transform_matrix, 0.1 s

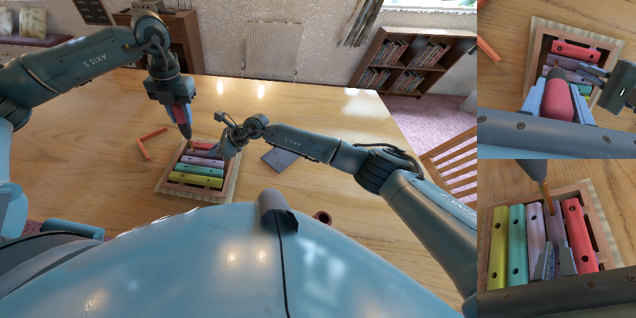R 447 174 54, 0 72 -69, 100 0 0, 10. L 448 247 191, 0 0 -100, 0 -100 0, 35. Base. Camera 102 13 498, 60 11 -80, 18 -98 0
right matrix: -0.003 1.000 -0.002 0.447 0.694 0.004 0.720 0.174 0.720 0.001 -0.694 0.054; gripper: 0.010
left matrix: 1.000 0.004 0.005 0.448 0.004 -1.000 -0.001 0.247 0.005 0.001 -1.000 0.191; gripper: 0.035
base: 0.000 0.000 0.000

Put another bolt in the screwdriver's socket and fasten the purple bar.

right matrix: -0.002 1.000 -0.004 0.447 0.697 0.004 0.717 0.174 0.717 -0.001 -0.697 0.052
left matrix: 1.000 0.004 0.005 0.449 0.004 -1.000 -0.003 0.247 0.005 0.003 -1.000 0.186; gripper: 0.000
